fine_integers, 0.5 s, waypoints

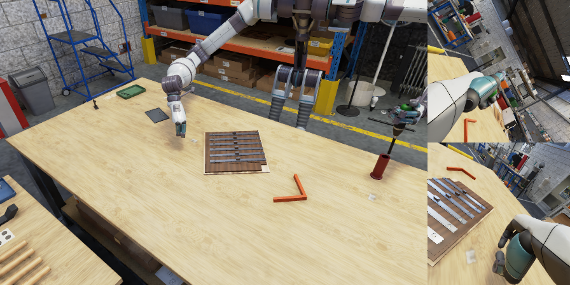R 690 -367 60, 0 1 -100, 81 59 0, 0, tips 24 43 133, 27 74 135, 9 54 93. L 519 445 320, 34 -93 12, -94 -34 0, 0, tips 84 -117 98, 32 -65 106, 7 -61 99. Base. Camera 1591 313 844, -70 -39 -60, -47 88 -3
68981,-36691,5999,-14211,-28002,-95,19,2400,4326,13295,2670,7368,13528,859,5401,9298,51886,44455,31989,13506,-9485,15303,0,8424,-11721,9806,3179,-6537,10572,707,-6080,9897,0,0,0

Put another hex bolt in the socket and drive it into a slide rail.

69001,-36681,6141,-14206,-28019,-106,53,2398,4297,13373,2686,7318,13559,857,5407,9313,51851,44467,34001,13590,-9550,15289,0,8260,-11781,9838,3175,-6250,10224,705,-5931,9558,-11,0,-3
